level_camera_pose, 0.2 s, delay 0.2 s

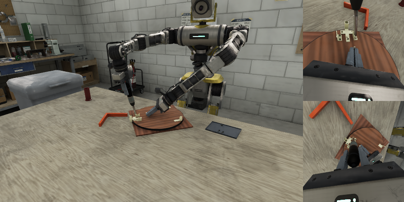R -132 297 894, 16 97 18, 46 -24 86, 30. L -32 447 922, -79 61 4, 6 1 100, 2. Base. Camera 481, -1 37 93, 100 4 0
R467574474516597518546476586030 L492612481421561504506501600002 B500500500

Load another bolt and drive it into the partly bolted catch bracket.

R466575473516597519546476585000 L493617481424565505506500600000
